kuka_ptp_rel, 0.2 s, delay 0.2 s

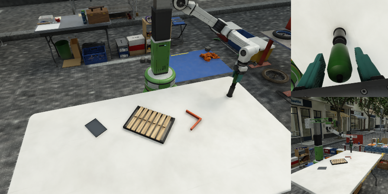R joints -74 60 82 62 -60 -83 112, 778 334 185, 0 0 -100, 98 -18 0, 58. Torso joints 612. Base. Camera 1681 -601 1032, -71 16 -68, 25 97 -3

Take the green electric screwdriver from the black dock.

PTP_REL {A1 0.29, A2 -0.37, A3 -0.05, A4 -0.80, A5 0.24, A6 0.55, A7 0.38}
